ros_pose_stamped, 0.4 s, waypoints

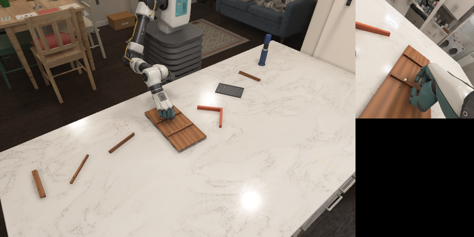R 541 -430 25, 11 0 -99, 99 -10 11, 7, tips 17 31 106, 18 62 107, 7 43 73, -10 42 62, -22 39 57. Base. Camera 1293 -927 832, -60 44 -67, 60 80 -1
pose: {position: {x: 0.5407, y: -0.4303, z: 0.0246}, orientation: {x: 0.741, y: 0.669, z: 0.040, w: 0.038}}
gripper: {position: 0.0065}
thumb: {thumb_x: 0.0174, thumb_y: 0.0312, thumb_z: 0.1060}
index: {index_x: 0.0178, index_y: 0.0624, index_z: 0.1075}
middle: {middle_x: 0.0066, middle_y: 0.0431, middle_z: 0.0730}
ring: {ring_x: -0.0098, ring_y: 0.0420, ring_z: 0.0623}
little: {little_x: -0.0216, little_y: 0.0391, little_z: 0.0573}
base: {forward: 0.0000, left: 0.0000, turn_left: 0.000}

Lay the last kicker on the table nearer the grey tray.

pose: {position: {x: 0.5231, y: -0.4653, z: 0.0500}, orientation: {x: 0.731, y: 0.682, z: 0.017, w: 0.018}}
gripper: {position: 0.0121}
thumb: {thumb_x: 0.0174, thumb_y: 0.0273, thumb_z: 0.1060}
index: {index_x: 0.0178, index_y: 0.0664, index_z: 0.1075}
middle: {middle_x: 0.0066, middle_y: 0.0432, middle_z: 0.0733}
ring: {ring_x: -0.0098, ring_y: 0.0413, ring_z: 0.0643}
little: {little_x: -0.0214, little_y: 0.0389, little_z: 0.0590}
base: {forward: 0.0000, left: 0.0001, turn_left: 0.000}
